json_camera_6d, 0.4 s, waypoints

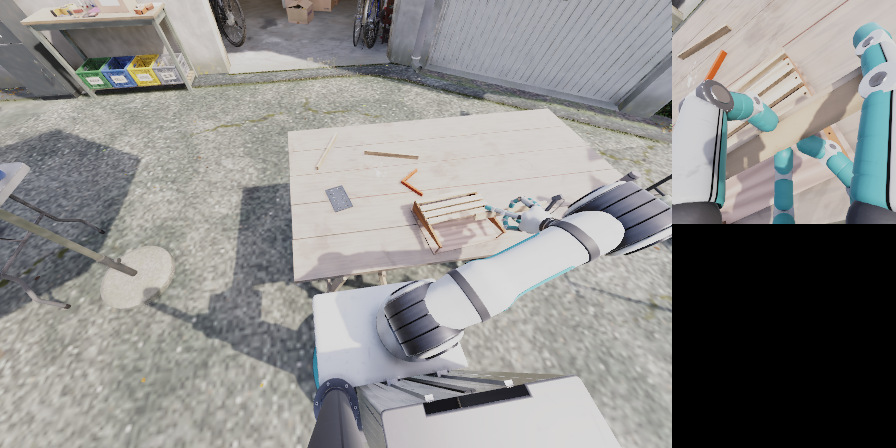R 690 -53 896, -16 -38 91, 12 91 40, 24, tips 0 -22 132, 89 -29 145, 12 15 132, -11 15 132, -100 -32 140. Base. Head -8 58. Camera 1655, 0 -53 -85
{"arm": {"position": [0.690, -0.053, 0.896], "rotation": [0.979, -0.174, 0.103, 0.120, 0.910, 0.397], "gripper": 0.024, "thumb": [0.000, -0.022, 0.132], "index": [0.089, -0.029, 0.145], "middle": [0.012, 0.015, 0.132], "ring": [-0.011, 0.015, 0.132], "little": [-0.100, -0.032, 0.140]}, "base": [0.000, 0.000, 0.000], "head": [-0.140, 1.012]}

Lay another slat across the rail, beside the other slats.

{"arm": {"position": [0.583, -0.043, 0.940], "rotation": [0.973, -0.195, 0.125, 0.122, 0.889, 0.441], "gripper": 0.010, "thumb": [0.000, -0.013, 0.126], "index": [0.089, -0.029, 0.145], "middle": [0.011, 0.009, 0.129], "ring": [-0.011, 0.009, 0.129], "little": [-0.100, -0.032, 0.140]}, "base": [0.000, 0.000, 0.000], "head": [-0.143, 1.010]}
